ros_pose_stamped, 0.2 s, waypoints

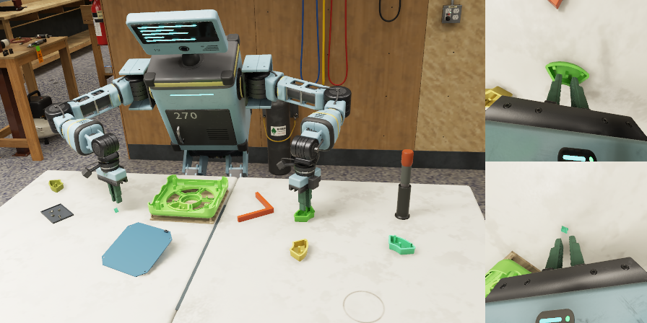R 489 -228 50, 0 1 -100, -50 -87 -1, 14. L 509 440 50, 0 -1 -100, -82 58 -1, 18. Base. Camera 1893 494 868, -89 -16 -42, -15 99 -7
right_pose: {position: {x: 0.4891, y: -0.2285, z: 0.0498}, orientation: {x: -0.966, y: 0.259, z: 0.000, w: 0.005}}
right_gripper: {position: 0.0138}
left_pose: {position: {x: 0.5093, y: 0.4402, z: 0.0504}, orientation: {x: -0.460, y: 0.888, z: -0.003, w: 0.001}}
left_gripper: {position: 0.0176}
base: {forward: 0.0000, left: 0.0000, turn_left: 0.000}

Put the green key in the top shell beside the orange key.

left_pose: {position: {x: 0.5078, y: 0.4401, z: 0.0439}, orientation: {x: -0.460, y: 0.888, z: -0.002, w: 0.002}}
base: {forward: -0.0001, left: -0.0002, turn_left: 0.000}
